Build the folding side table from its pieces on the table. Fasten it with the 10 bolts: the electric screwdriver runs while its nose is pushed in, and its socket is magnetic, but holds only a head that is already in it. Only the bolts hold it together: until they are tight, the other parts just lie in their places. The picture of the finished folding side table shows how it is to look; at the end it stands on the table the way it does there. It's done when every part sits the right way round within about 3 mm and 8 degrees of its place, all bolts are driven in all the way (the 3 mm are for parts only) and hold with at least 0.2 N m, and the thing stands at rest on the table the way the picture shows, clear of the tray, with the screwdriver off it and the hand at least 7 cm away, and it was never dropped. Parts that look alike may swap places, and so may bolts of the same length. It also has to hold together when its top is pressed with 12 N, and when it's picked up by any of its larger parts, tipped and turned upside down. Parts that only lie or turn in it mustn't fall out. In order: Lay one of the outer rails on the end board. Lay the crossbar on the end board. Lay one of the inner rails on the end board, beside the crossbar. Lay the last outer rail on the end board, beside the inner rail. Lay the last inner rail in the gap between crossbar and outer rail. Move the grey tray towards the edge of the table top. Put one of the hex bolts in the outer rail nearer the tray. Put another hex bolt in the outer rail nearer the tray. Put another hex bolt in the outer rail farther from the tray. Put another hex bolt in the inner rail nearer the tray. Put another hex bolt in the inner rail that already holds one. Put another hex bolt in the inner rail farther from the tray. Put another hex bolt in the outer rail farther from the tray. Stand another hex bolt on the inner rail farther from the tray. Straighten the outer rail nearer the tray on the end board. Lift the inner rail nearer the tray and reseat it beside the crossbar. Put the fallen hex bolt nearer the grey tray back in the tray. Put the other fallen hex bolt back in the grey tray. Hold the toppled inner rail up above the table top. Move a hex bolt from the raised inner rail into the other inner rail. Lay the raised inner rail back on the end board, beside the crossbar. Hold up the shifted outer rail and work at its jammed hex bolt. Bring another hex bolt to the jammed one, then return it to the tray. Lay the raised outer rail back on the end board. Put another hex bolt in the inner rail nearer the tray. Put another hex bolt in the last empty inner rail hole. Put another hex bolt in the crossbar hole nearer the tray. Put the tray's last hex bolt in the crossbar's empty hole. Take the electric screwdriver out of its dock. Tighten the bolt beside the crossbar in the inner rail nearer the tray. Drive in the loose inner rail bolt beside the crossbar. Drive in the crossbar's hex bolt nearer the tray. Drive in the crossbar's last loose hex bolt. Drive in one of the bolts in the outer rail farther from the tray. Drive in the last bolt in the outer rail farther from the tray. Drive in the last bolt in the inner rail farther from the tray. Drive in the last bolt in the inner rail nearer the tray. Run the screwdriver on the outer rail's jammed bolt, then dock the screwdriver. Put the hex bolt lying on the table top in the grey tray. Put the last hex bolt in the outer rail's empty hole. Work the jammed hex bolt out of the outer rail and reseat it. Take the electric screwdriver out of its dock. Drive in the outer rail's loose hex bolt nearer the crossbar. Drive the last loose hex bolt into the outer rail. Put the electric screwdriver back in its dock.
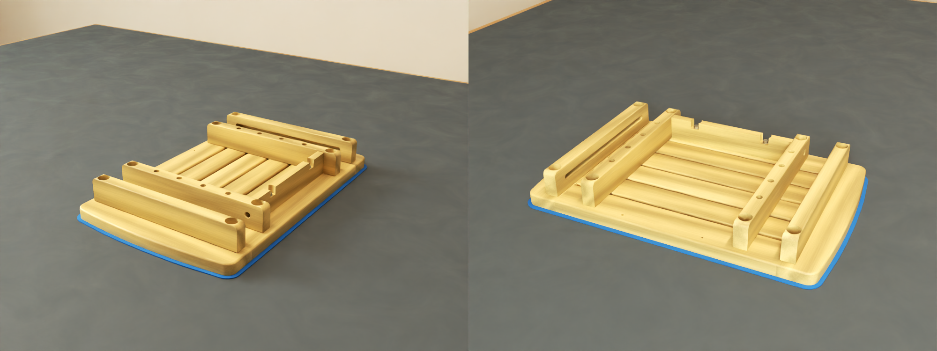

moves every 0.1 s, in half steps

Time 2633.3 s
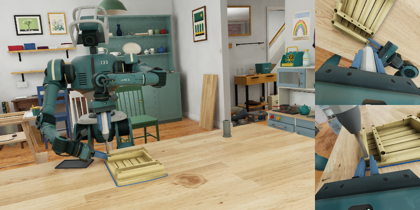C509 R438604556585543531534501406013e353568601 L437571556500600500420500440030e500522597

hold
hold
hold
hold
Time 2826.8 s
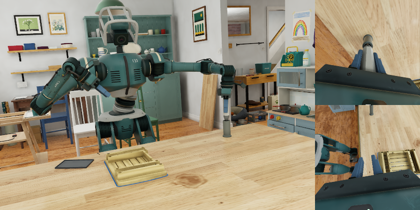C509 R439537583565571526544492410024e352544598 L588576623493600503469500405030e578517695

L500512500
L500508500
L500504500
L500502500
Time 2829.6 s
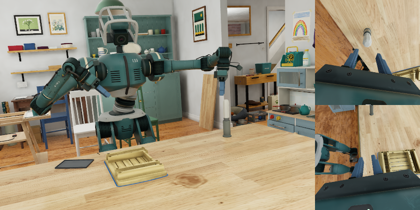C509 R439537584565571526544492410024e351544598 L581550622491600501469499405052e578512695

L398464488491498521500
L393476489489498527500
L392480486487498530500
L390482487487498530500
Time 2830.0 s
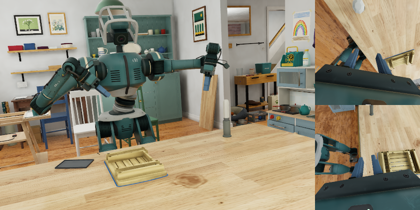C509 R439537584565571526544492410024e351544598 L559543620474596493472486405052e578511696

L387482487487498530500
L387482487487498530500e500500503
L388484488487498530500
L393486489487498530500
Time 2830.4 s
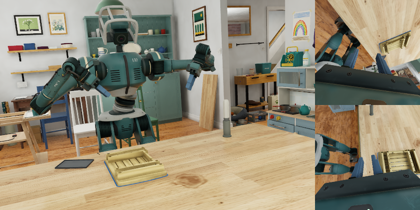C509 R439537583565571525544492410024e351544598 L535539617455588484478471407052e578512696

L400488487487500528500
L417490487489500524500
L442492491492498517500
L466496495496498509500
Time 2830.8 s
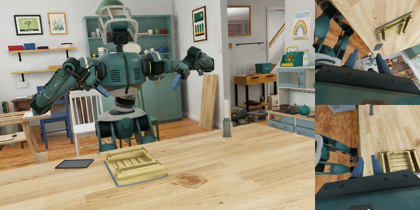C509 R439537583565571526544492410024e351544598 L518537615442578477484461409052e578514694

L487498498498500506500
hold
hold
hold
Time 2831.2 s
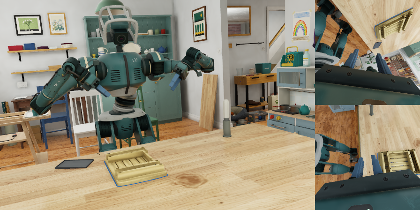C509 R439537584565571525544492410024e351544598 L516537614440576476485460410052e578514694

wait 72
B499498501
B498495504
B496492508
B494488512
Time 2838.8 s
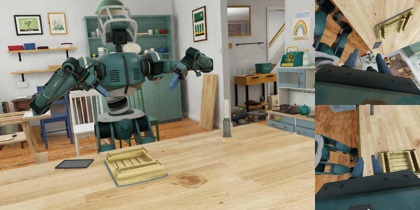C509 R438537584565571526545492411024e350544597 L515537615440576475486460410052e576514696

B492483515
B491479518
B489476521
B488474524
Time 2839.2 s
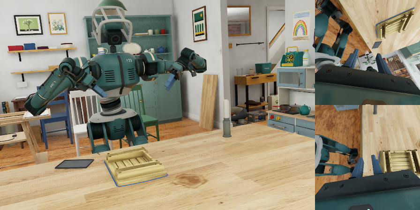C509 R434537584563571530549492413024e346544593 L510537619441576472491460409052e566514703

B487471527
B486468530
B485466531
B484464532
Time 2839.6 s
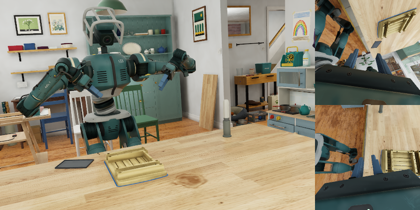C509 R429537584561571534556492417024e339544585 L502537625444576468498460409052e549514714

B483462534
B483462535
B483461536
B483461536
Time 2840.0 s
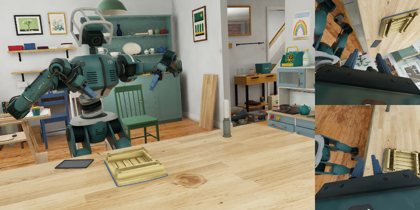C509 R421537583556572541565492424024e332544575 L488537633448576462508460409052e527514726

B483461535
B483461535
B484462534
B484464533
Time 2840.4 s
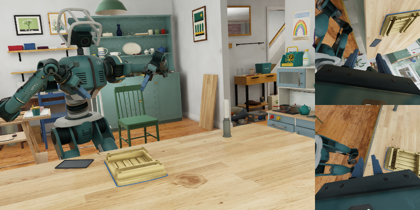C509 R414537582552571547573492432024e327544564 L475537638452576456518460410052e504514734

B485466531
B486468529
B487471526
B488474524
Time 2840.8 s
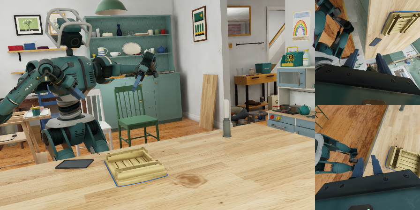C509 R408537580548571551578492438024e322544555 L464537641456576452526460412052e485514740

B489477522
B491480519
B492484515
B494487511
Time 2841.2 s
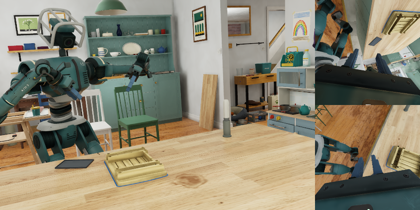C509 R404537578545571554582492443024e320544549 L457537643459576450531460414052e472514743

B496491508
B498495504
hold
hold
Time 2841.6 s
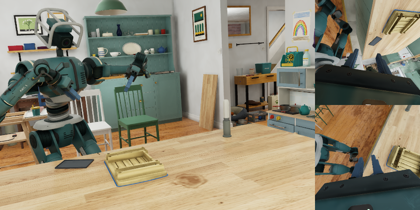C509 R403537578544571555583492444024e320544547 L455537643460576449532460414052e468514743

hold
hold
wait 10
L500500500500500500460
L506500495498502496500
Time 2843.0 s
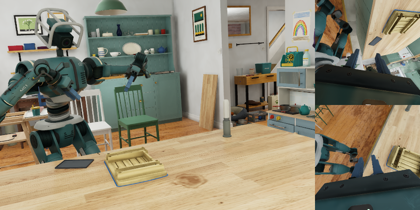C509 R403537578544571555583492444024e320544547 L455537643460576449532460414043e468514743

L514500488496504492500
L522506474491506486500
L527512458486508479500
L520520450482510474500
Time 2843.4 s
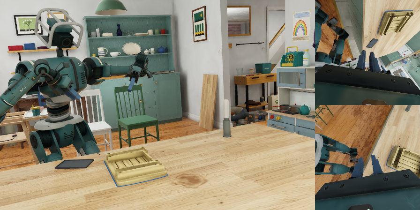C509 R403537578544571555583492444024e320544547 L460539636467577445521449416012e470515740

L508530446482512471500
L493538450483512469500
L482540454484512468500
L476542459485512466500
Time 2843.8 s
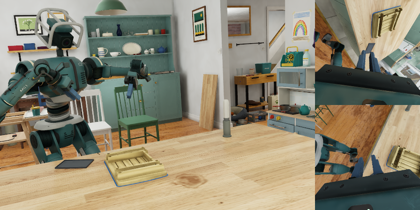C509 R403537578544571555583492444024e320544547 L458547626479576439500437422012e472519734

L471542463487512468500
L465540466487512468500
L465542471488510466500
L463542472490510467500e506518469
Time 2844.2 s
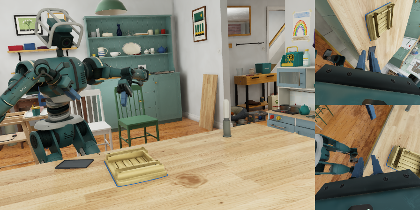C509 R403537578544571555583492444024e320544547 L450556619492574433477434429012e473524728

L462540474491512466500
L461540475491512466500
L461540475491510466500
L459542474494510465500
